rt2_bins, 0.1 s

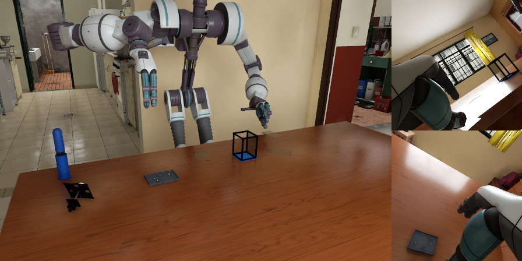R 625 -422 294, 0 0 -100, 99 -16 0, 119, tips 21 -13 152, 30 130 154, 6 130 155. L 404 252 52, 77 -24 -60, -56 22 -80, 15, tips 21 -33 153, 23 -83 155, 8 -55 93. Base. Camera 1623 -660 522, -87 36 -33, 38 92 0

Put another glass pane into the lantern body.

0 128 128 128 128 128 128 0 128 128 128 128 128 128 128 128 128 122 127 124 123 111 142 222 128 128 128 128 128 128 128 128 128 128 128 128
